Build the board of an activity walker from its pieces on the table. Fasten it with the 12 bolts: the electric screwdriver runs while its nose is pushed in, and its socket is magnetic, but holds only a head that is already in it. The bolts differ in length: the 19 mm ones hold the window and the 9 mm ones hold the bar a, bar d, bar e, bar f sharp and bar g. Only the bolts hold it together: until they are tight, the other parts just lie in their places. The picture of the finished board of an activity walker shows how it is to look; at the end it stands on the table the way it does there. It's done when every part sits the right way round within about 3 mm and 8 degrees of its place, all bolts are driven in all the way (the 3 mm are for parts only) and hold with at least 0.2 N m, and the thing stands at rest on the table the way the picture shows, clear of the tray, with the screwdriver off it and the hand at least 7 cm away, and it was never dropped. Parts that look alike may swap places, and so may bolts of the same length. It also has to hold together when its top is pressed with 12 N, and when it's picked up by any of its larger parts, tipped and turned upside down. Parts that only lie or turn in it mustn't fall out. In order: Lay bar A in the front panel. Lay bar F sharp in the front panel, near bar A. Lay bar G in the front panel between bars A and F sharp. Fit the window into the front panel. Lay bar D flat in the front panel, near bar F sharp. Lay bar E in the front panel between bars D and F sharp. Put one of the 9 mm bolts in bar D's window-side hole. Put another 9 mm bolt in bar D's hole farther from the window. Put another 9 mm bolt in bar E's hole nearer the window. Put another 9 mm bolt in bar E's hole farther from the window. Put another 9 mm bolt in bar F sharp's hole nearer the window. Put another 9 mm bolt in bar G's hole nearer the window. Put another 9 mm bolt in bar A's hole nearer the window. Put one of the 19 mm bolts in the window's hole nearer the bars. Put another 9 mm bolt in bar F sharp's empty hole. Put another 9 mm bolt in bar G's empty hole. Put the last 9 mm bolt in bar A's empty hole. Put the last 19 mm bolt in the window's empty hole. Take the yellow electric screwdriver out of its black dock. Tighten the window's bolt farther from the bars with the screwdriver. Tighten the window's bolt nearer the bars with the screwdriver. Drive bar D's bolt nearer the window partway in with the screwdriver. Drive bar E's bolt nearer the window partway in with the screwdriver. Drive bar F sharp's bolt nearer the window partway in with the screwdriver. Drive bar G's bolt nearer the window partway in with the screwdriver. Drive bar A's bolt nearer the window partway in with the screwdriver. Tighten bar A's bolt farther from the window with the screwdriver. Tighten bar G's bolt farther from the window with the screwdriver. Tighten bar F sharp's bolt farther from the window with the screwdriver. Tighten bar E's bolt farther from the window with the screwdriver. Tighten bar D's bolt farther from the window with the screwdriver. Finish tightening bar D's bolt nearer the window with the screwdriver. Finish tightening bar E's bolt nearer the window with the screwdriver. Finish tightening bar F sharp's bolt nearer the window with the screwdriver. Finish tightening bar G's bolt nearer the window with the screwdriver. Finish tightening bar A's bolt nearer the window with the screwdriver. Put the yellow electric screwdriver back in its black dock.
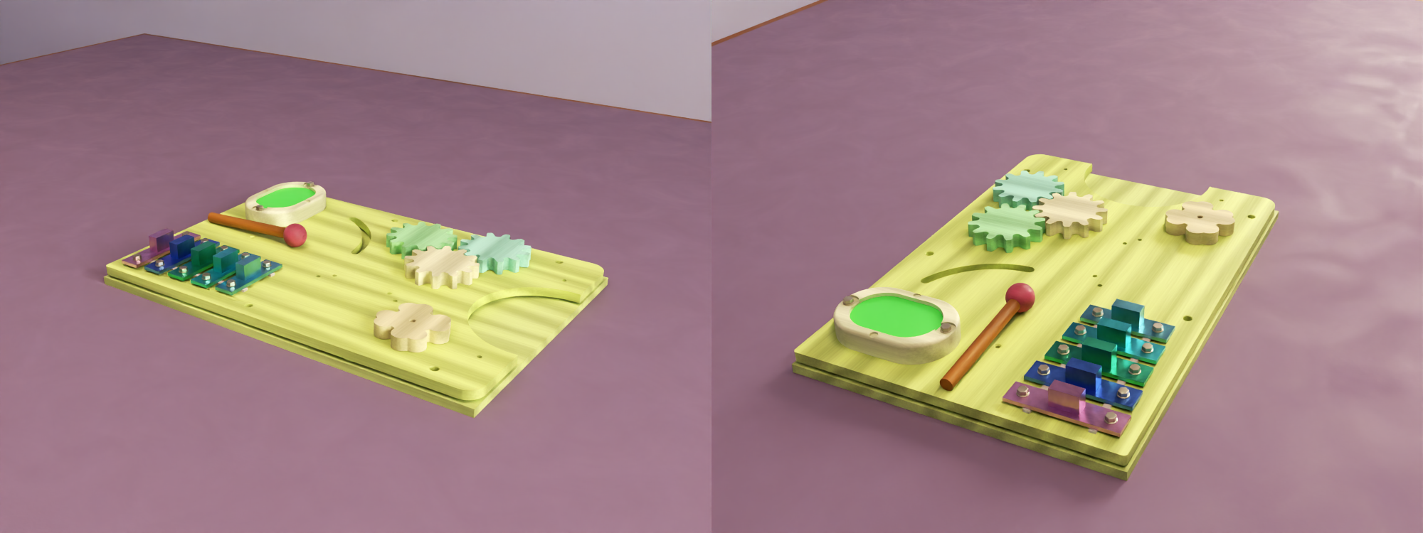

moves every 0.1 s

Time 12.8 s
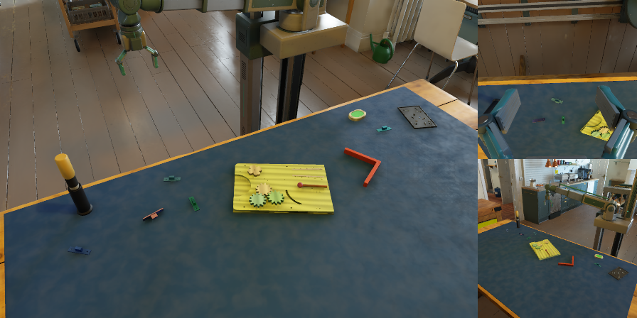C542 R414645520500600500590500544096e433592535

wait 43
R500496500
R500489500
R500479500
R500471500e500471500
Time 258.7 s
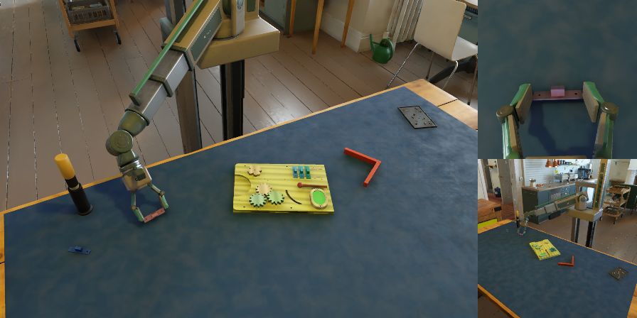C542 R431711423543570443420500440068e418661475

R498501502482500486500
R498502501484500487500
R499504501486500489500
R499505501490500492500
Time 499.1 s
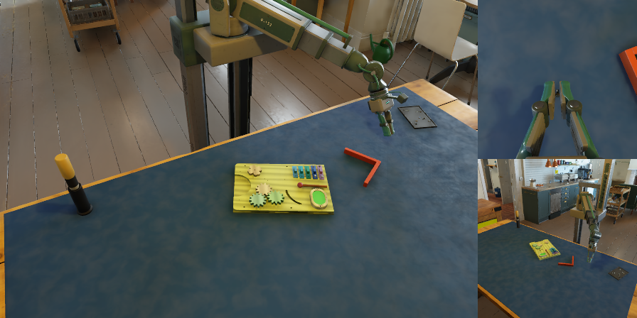C542 R634703509533583455419501442007e595648545

R442498462514514510500
R442499462514514509500
R441499463515513509500
R441498463515513508500
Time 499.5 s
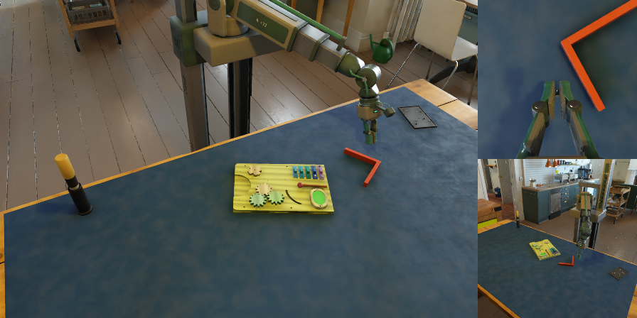C542 R612702495515594468410500457007e585643529

R441497463515514507500
R442496463515514506500
R443495463515514506500
R443495463516513506500
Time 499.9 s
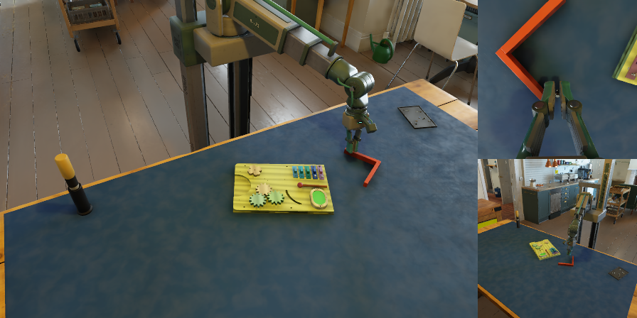C542 R594701484506598482405501470007e574639511

R444496463516514505500
R444497462516514504500
R444496462516514503500
R445498463516513503500
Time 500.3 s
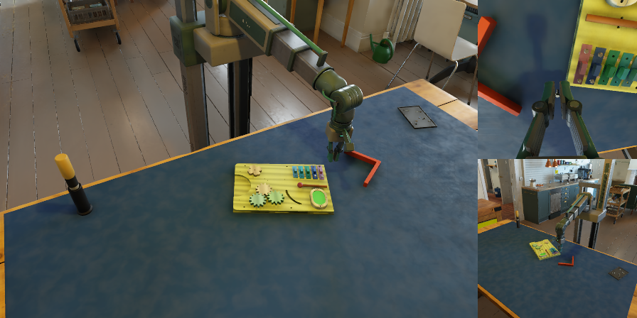C542 R573699470500600503401501488007e561638491

R447500465516512502500
R454504470514511502500
R463507475511509501500
R474510483508506501500
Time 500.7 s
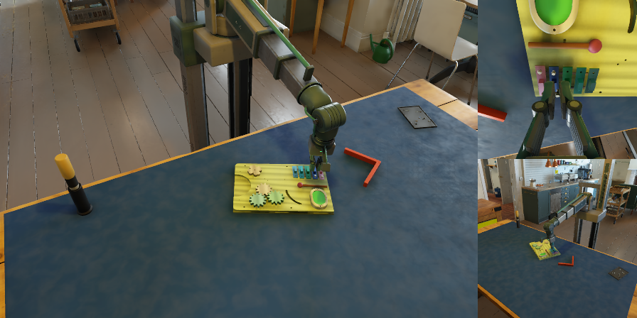C542 R559700461500598518400500500007e548639473

R484513490505504501500
R492512495
R497510498
hold
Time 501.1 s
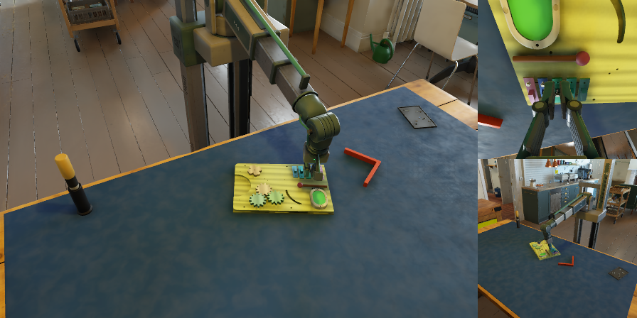C542 R555704458500597522400500503007e545643467

R500503500
hold
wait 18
R500501500
R500502500
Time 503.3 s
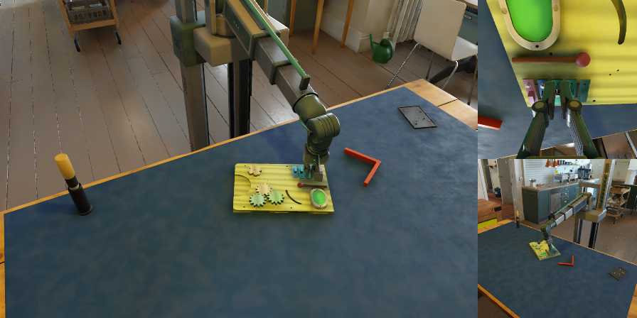C542 R555705458500597522400500503007e545644468

R500504500
R500505500
R500505500
hold
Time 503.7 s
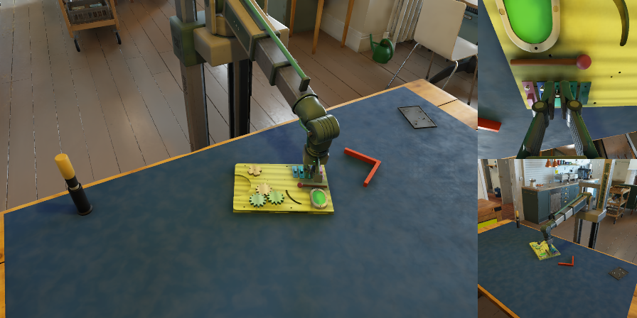C542 R554706458500597522400500503007e545645468

hold
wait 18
R500501499
R500501499501500500500
hold
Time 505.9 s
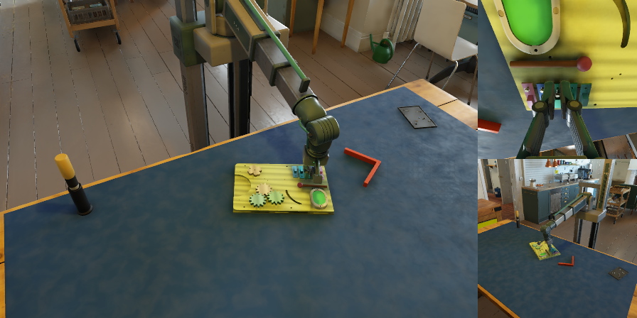C542 R554707458500597523400500503007e545646467

R500502500
R500502500
R500503500
R500503500
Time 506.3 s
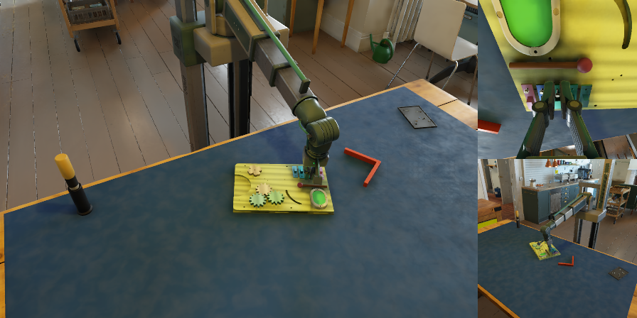C542 R554708458500597523400500503007e545646467

R500503500
hold
hold
hold
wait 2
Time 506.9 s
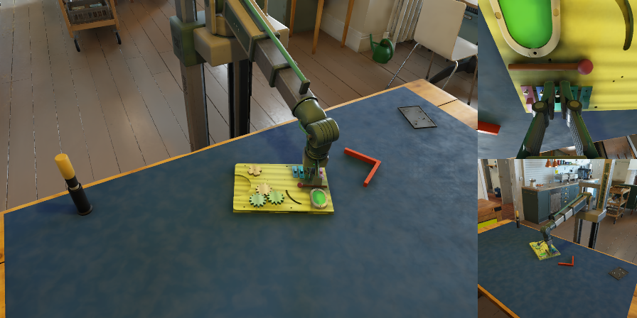C542 R554708458500597523400500503007e545647467

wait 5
R501500500500500501500
hold
R501500501499500502500
hold
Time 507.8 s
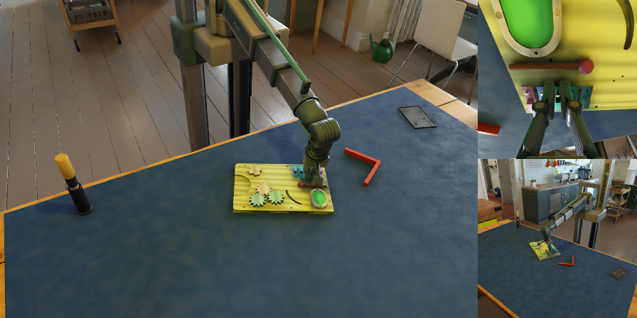C542 R555708458499597523400498503007e546647467

R499501501
R499501500499500500506
hold
R500500500500500500500
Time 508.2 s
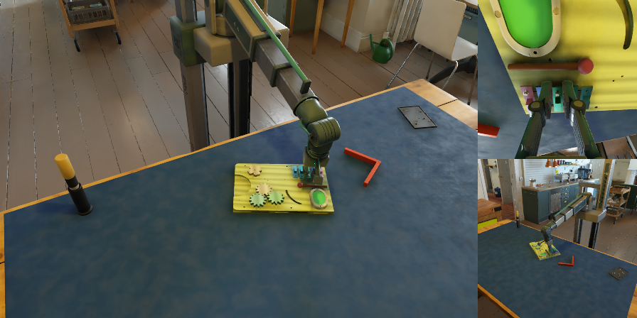C542 R555708458499598522400498503014e546647468

R500500500500500500495
hold
hold
hold
